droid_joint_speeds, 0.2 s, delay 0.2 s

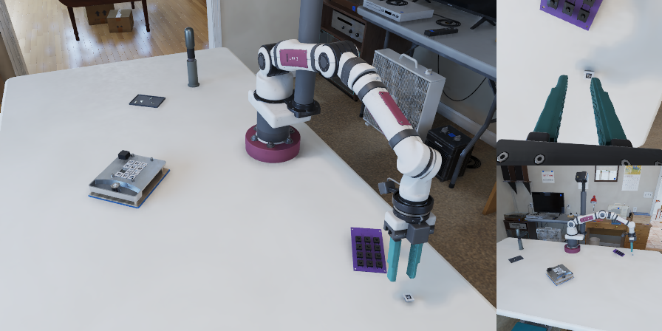R joints -91 65 49 -20 65 -4, -4 596 66, 3 18 -98, -98 19 0, 30. Camera 478 984 721, -30 -75 -59, -93 38 0

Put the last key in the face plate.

[-0.03, 0.12, -0.21, -0.06, 0.12, -0.05, 0.62]
